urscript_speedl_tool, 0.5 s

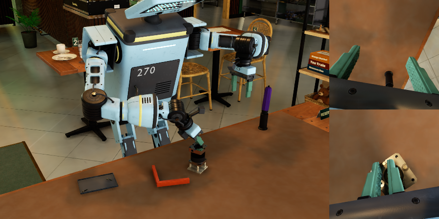R 139 745 1356, 48 81 34, 55 3 -84, 12. L 330 582 1510, 0 100 0, -52 0 85, 80. Camera 870, 0 40 91, 100 1 0

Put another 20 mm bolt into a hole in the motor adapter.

speedl(in_tool([-0.010, -0.014, -0.055, -0.06, 0.01, 0.40]), a=5) # right
rq_move(227) # right
speedl(in_tool([0.000, 0.000, 0.000, 0.00, 0.00, 0.00]), a=5) # left
rq_move(70) # left
